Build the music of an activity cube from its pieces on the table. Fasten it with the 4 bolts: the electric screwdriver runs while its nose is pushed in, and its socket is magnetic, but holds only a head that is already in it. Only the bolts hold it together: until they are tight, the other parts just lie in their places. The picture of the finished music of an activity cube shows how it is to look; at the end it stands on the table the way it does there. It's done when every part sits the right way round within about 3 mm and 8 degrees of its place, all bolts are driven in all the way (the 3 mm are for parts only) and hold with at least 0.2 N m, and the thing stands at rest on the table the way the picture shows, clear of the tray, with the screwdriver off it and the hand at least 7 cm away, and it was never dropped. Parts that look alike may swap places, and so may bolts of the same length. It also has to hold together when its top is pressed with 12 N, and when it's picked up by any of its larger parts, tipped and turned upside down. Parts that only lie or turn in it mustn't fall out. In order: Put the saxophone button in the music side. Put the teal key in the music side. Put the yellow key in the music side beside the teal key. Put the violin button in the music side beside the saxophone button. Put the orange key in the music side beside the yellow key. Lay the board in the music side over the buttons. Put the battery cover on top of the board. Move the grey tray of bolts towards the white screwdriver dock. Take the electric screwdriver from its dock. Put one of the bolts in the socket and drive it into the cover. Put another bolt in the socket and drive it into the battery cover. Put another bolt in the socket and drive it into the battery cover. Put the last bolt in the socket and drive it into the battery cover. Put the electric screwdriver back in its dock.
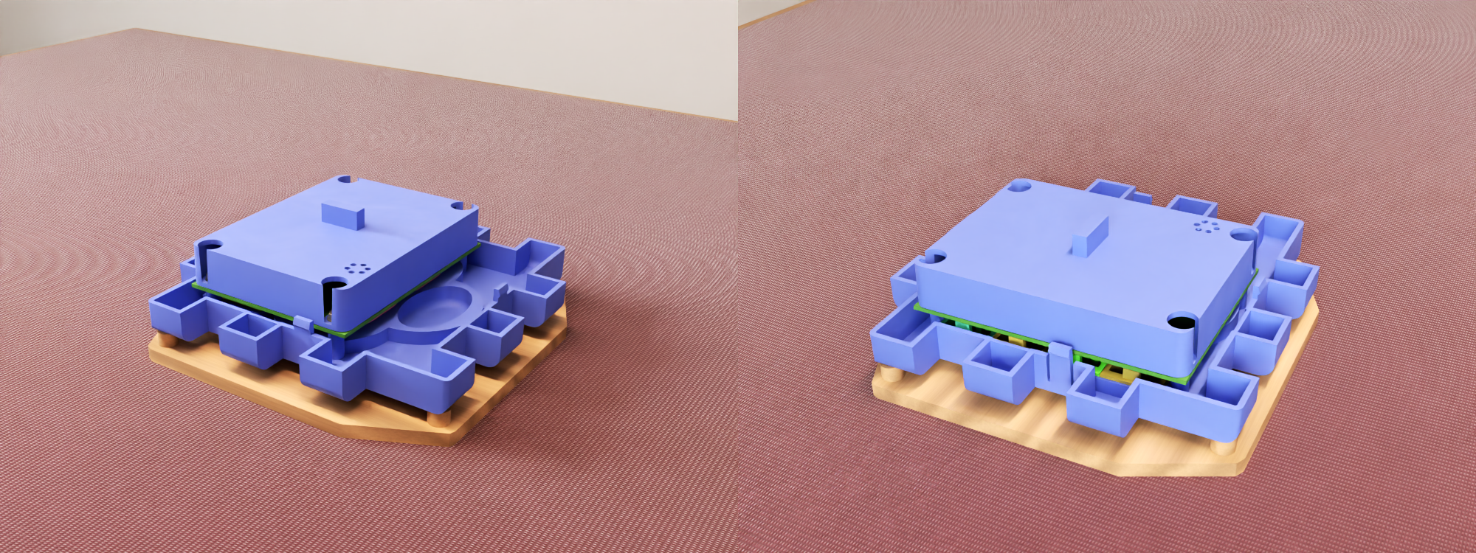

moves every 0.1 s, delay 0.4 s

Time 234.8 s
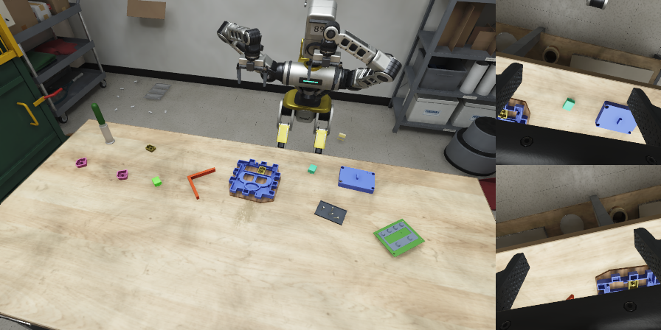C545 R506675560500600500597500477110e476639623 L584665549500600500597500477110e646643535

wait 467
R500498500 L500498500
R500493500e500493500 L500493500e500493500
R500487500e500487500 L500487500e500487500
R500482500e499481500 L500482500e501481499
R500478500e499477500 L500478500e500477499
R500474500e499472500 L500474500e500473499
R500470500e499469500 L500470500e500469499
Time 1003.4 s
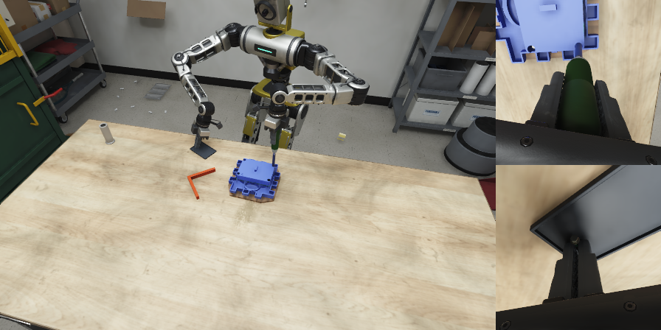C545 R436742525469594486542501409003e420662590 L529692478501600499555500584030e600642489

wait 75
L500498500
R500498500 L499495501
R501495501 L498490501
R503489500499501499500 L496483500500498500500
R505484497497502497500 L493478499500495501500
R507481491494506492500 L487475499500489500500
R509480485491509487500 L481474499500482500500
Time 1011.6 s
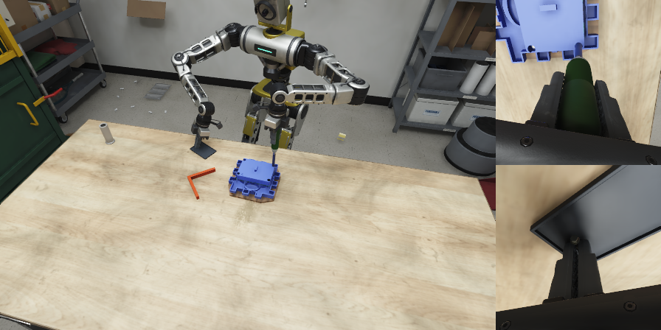C545 R436742525469594486542501409003e420661590 L529691478501600499555500584030e600641489

R511482480489512482500 L473477499500476500500
R513484476487514479500 L469481499500473500500
R515485473487515477500 L465483498500471500500
R516486471489515475500 L462484497500471501500
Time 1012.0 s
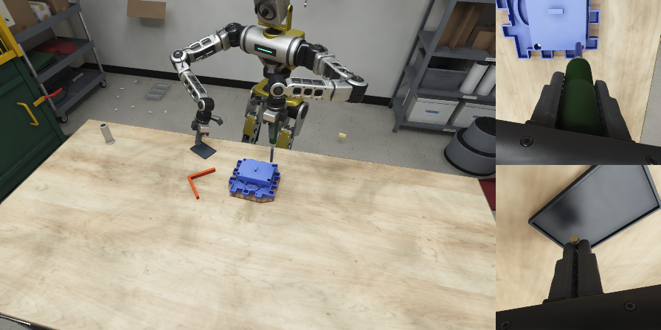C545 R439735523476595482536491407003e418659593 L525682478501600500544500590030e594637487

R518487468490515474500 L459484499499472501500e459486501
R520487466491515474500 L457485500499473500500
R520486465493514473500 L458487501500473500500
R520486465495513472500 L459490502500472500500
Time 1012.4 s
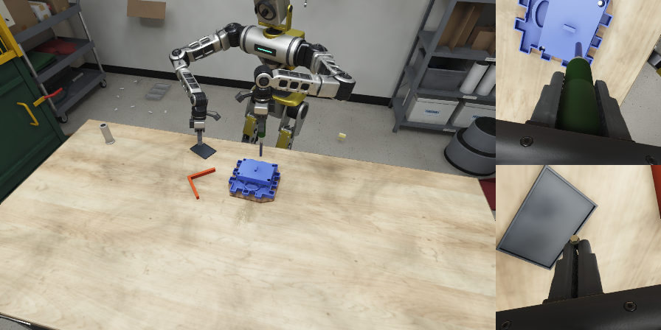C545 R445728512501594467509467406003e417661595 L511674477501600500503500600030e578633485

R520489465496512472500 L460493501499471500500
R520491466497511471500 L461495501499471501500
R519493470499510471500 L464497500500471501500
R518495473500509471500 L469499499500471500500
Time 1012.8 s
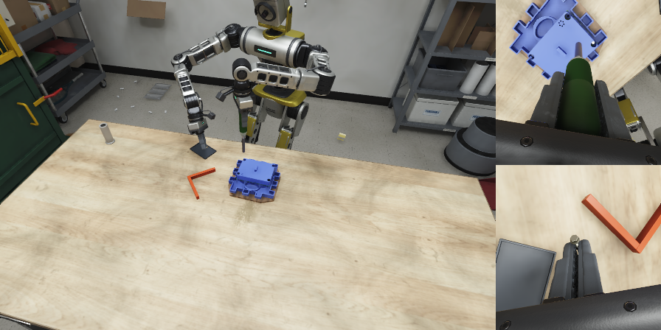C545 R452723499526585455477460411003e420666593 L494668477501600501468500595030e564629486

R517497477501507473500 L476503499500473500500
R515500481502505476500 L483507498499476500500
R512500487502504483500 L490507498499483500500
R508500493501502490500 L494505499500490500500
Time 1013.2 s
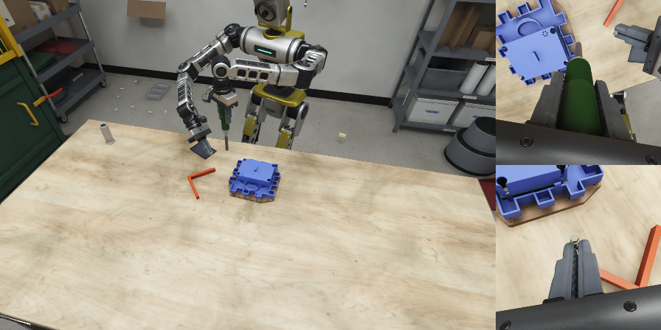C545 R461718484551567446447474419003e427674586 L478666477501600501430500572030e546627492

R503500497500501496500 L497502500500495500500
hold
hold
R500500500500500500500
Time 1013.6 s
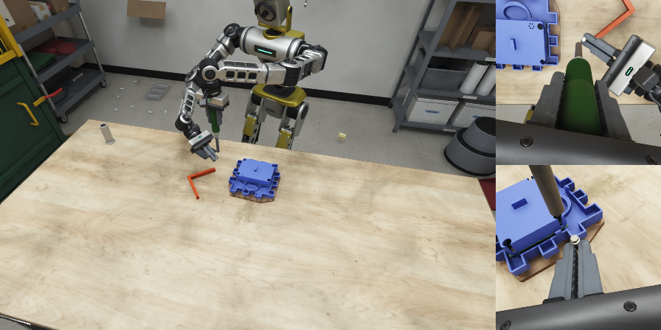C545 R467718476567547442436498424003e437680579 L469669477501600500410501543030e537627497

hold
hold
hold
hold
hold
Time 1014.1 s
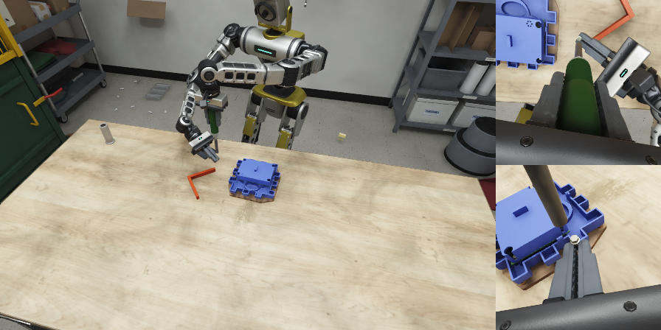C545 R468718475568545442435500424003e439681578 L469670477501600500408501539030e536628497

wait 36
L499501499
L499503497
L499505497
L499506497
L499507498
L499507499
L499505500
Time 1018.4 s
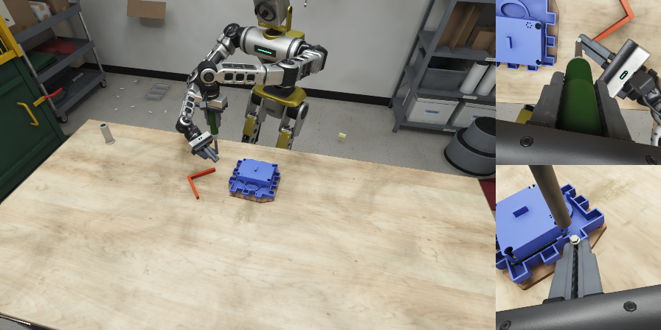C545 R468718475568545442435500424003e439681578 L468671476501600501408501539030e535628497

R500499501 L500504501
L500503501
L500502500
L500501499
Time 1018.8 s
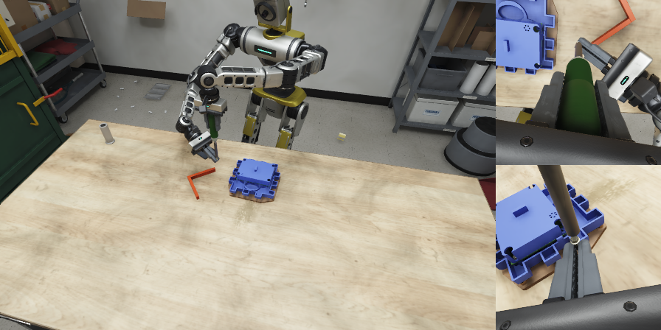C545 R468718475568545442435500424003e439681578 L468674475501600500408501539030e535630497

L500502500
L500501500500504500500
L500501500500511500500
L500500501500525500500
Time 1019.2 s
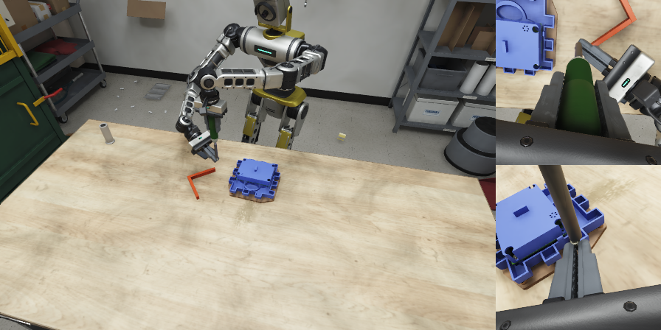C545 R468718475568545442435500424003e438681578 L468676475501600501408501539030e535631497

L500500501500539500500
L500500500500546500500
L500500500500549500500
R500498500499500499500 L500500500500550500500
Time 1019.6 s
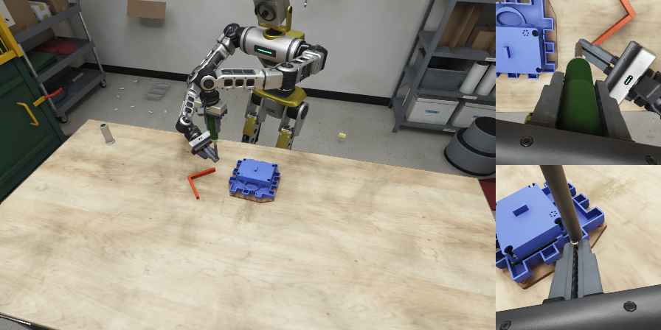C545 R468718475568545442435500424003e438681578 L468676475501600500417501556030e535631497

L500500499500551501500
L500501499500548501500
L500503500499542501500
L500503501499527500500
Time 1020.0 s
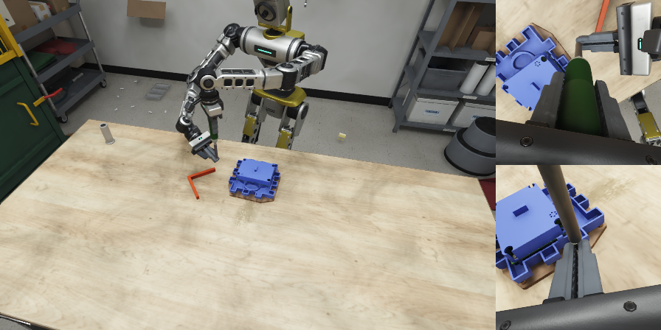C545 R468718475568545442435500424003e438681578 L468676475502600500475500597030e535631497

L500502500500511500500
hold
hold
R500498500
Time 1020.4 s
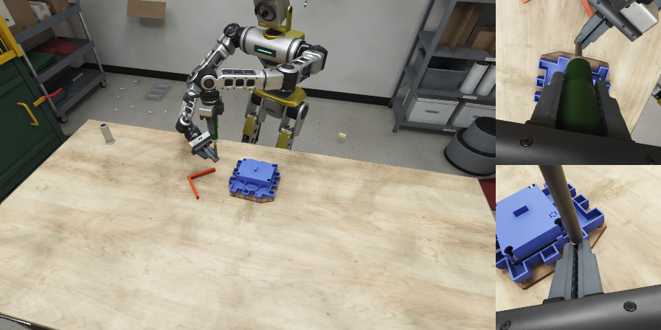C545 R468718475568545442435500424003e438681578 L468676475501600499534501594030e536632496

hold
hold
R500498500
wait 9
L500501501
L499498500
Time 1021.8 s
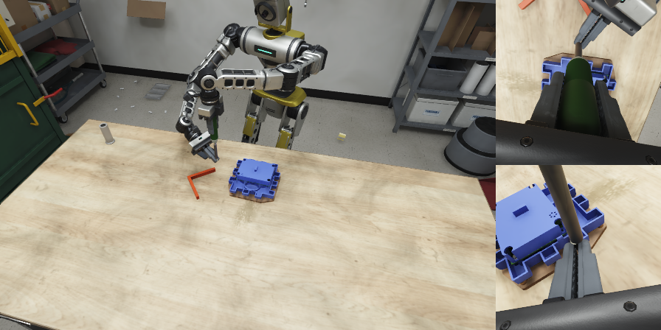C545 R468718475568545442435500424003e439681578 L468676475501600499536500593030e536632496

L499494500500498500500
L499492500500492500500
L500490501500483501500
L501491502500472501500
L502493502500463500500
L502494501501457500500
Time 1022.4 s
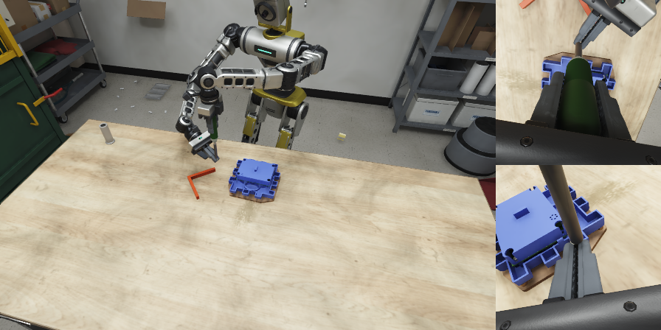C545 R468717475568544441435500424003e438681578 L467674475501600499532500595030e535631497

L501495501500455500500
R500501500 L501495502500455500500
L501495502500455500500
L502496501500457500500
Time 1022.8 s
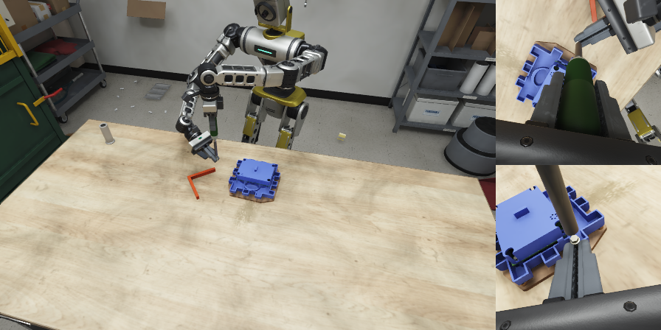C545 R468717475568544441435500424003e438681578 L468672475501600500480500598030e536629497

L502497501500462500500
L501497501500472500500
L501497501500483500500
L501498500500492500500
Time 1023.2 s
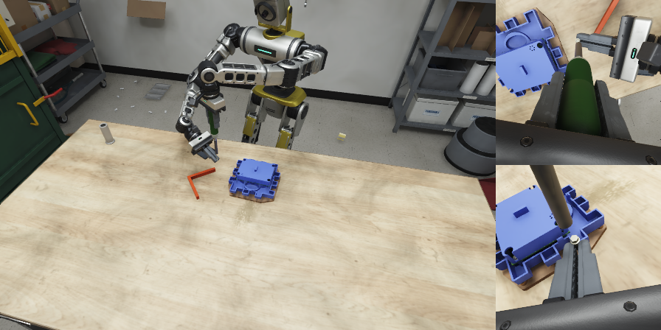C545 R468718475568544441435500424003e439681578 L468670476501600500429500570030e536628497

hold
L500499500
hold
hold
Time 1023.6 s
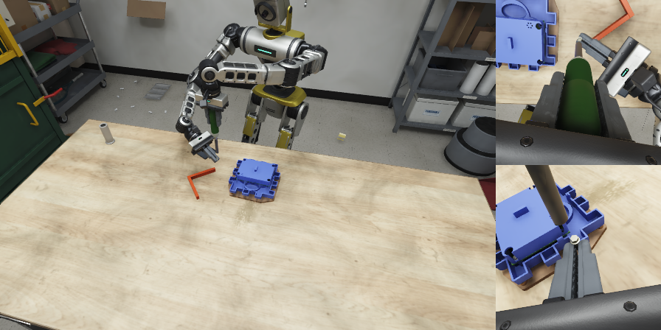C545 R468718475568544441435500424003e439681578 L469669476500600500408500540030e537628497

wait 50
L500500500
L499502499
L498505497
L498507497
L498508498
L499507500
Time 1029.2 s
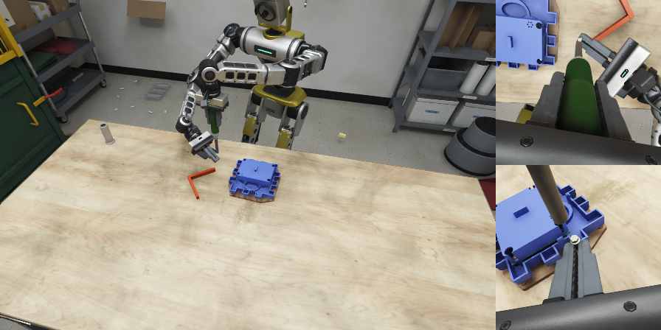C545 R468718475568544441435500424003e439681578 L469669476500600500408500539030e537628497

L500505500
L500504500
L500503500
L500502501
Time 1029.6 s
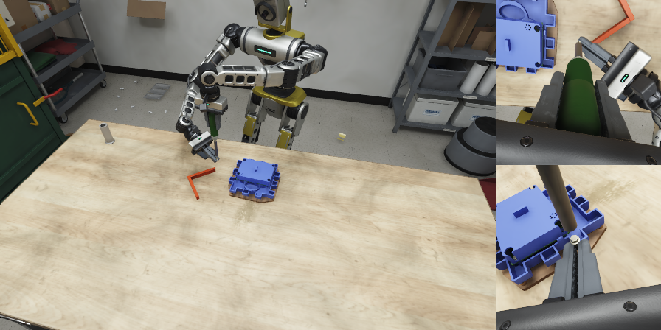C545 R468718475568544441435500424003e439681578 L468673475500600500408500539030e536629497

L500502501
L500502501
L500501500500503500500
L500501500500508500500
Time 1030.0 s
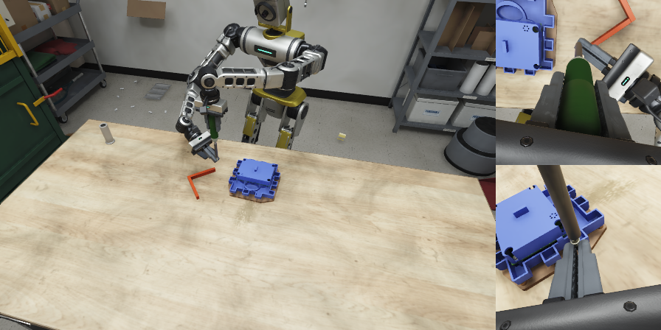C545 R468718475568544441435500424003e439681578 L468675475500600500408500539030e536631496

R500499500500500500500 L500500500500520500500
R500498500 L501500500500535500500
L501500499500544500500
L500500499500548500500
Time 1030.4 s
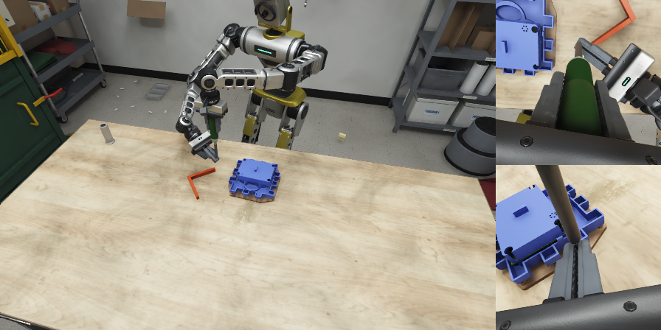C545 R468718475568544442435500424003e439681578 L468676475500600500409500542030e536631496

L500500499500550500500
L499499500500551501500
L500499500500549501500
L500500500500545501500
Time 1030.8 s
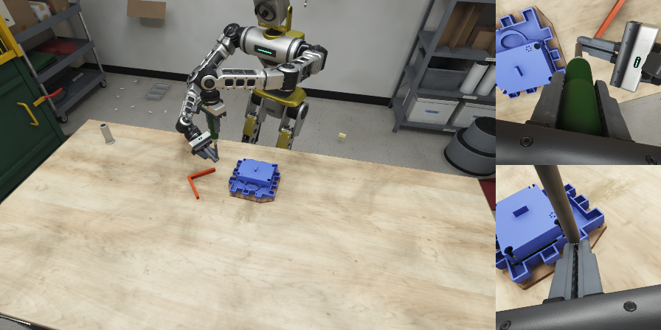C545 R468718475568545442435500424003e439681578 L468676475501600501437500578030e536631496

L500500499501532501500
L499500500500515500500
hold
hold
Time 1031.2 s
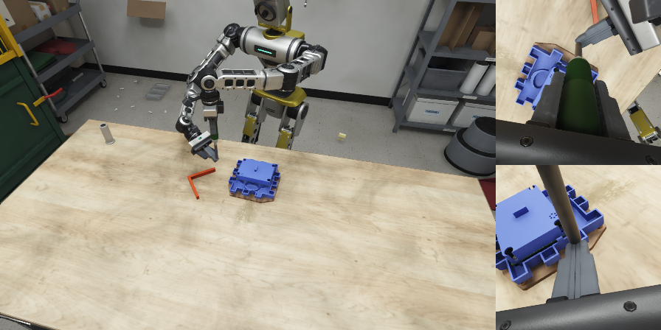C545 R468718475568544442435500424000e438681578 L468676475501600500515500599030e536632496

hold
hold
L500500500500500501500
hold
